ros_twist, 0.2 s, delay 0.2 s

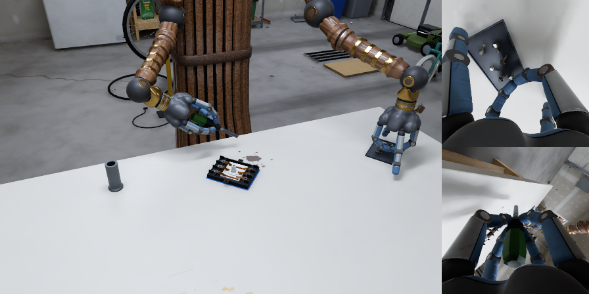R 371 -187 109, 17 83 -54, 33 47 82, 27, tips 0 -24 178, 24 -1 178, 0 23 178, -22 -1 179. L 662 399 31, 0 0 -100, 58 81 0, 0, tips 0 9 163, 124 0 174, 0 -9 163, -127 0 172. Base. Camera 1401 -571 745, -77 32 -56, 38 93 1

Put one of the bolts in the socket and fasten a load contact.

right_twist: {linear: {x: 0.000, y: 0.000, z: 0.000}, angular: {x: 0.00, y: 0.00, z: 0.00}}
right_gripper: {position: 0.012}
right_thumb: {thumb_x: 0.000, thumb_y: 0.000, thumb_z: 0.000}
right_index: {index_x: 0.000, index_y: 0.000, index_z: 0.000}
right_middle: {middle_x: 0.000, middle_y: 0.000, middle_z: 0.000}
right_ring: {ring_x: 0.000, ring_y: 0.000, ring_z: 0.000}
left_twist: {linear: {x: 0.000, y: 0.000, z: 0.003}, angular: {x: 0.00, y: 0.00, z: 0.00}}
left_gripper: {position: 0.000}
left_thumb: {thumb_x: 0.000, thumb_y: 0.000, thumb_z: 0.000}
left_index: {index_x: 0.000, index_y: 0.000, index_z: 0.000}
left_middle: {middle_x: 0.000, middle_y: 0.000, middle_z: 0.000}
left_ring: {ring_x: 0.000, ring_y: 0.000, ring_z: 0.000}
cmd_vel: {linear: {x: 0.000, y: 0.000}, angular: {z: 0.00}}
